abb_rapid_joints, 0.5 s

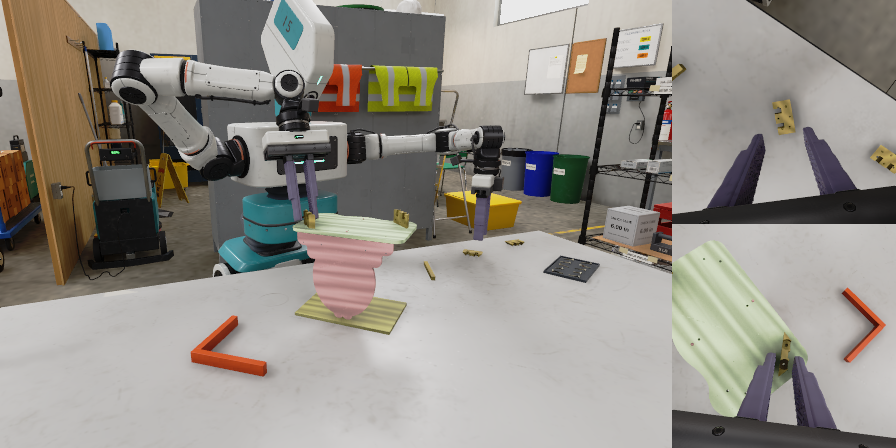R joints 145 43 -122 115 -73 78 78, 456 -214 198, 35 -9 -93, -27 -96 -1, 22. L joints 96 56 -89 91 -87 96 -120, 493 332 68, 0 0 -100, -42 91 0, 50. Torso joints 207. Base. Camera 1147 -659 409, -77 58 -27, 60 80 0
T_ROB_R: MoveAbsJ [144.6,42.6,-122.0,115.3,-73.2,78.2,77.7], vmax, fine, tool0;
T_ROB_R: g_MoveTo 22.3;
T_ROB_L: MoveAbsJ [96.2,56.0,-88.7,90.9,-86.5,96.4,-119.9], vmax, fine, tool0;
T_ROB_L: g_MoveTo 49.7;
Set_torso [206.9];
Set_base [0.0,0.0,0.0];

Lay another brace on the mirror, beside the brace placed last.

T_ROB_R: MoveAbsJ [146.9,42.0,-119.3,111.4,-69.4,82.7,74.7], vmax, fine, tool0;
